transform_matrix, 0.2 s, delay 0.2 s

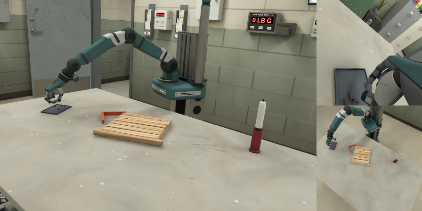R 783 66 38, 2 -2 -100, 100 9 1, 0, tips 18 40 106, 19 53 108, 7 45 64. Base. Camera 905 1599 501, -42 -86 -29, -90 42 6
matrix: -0.094 0.995 0.016 0.783 0.995 0.094 -0.015 0.066 -0.017 0.015 -1.000 0.038; gripper: 0.000; thumb: 0.018 0.040 0.106; index: 0.019 0.053 0.108; middle: 0.007 0.045 0.064
base: 0.000 0.000 0.000

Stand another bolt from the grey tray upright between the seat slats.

matrix: -0.205 0.979 0.019 0.730 0.978 0.205 -0.026 0.129 -0.029 0.013 -0.999 0.054; thumb: 0.018 0.041 0.106; index: 0.019 0.051 0.107; middle: 0.007 0.044 0.068
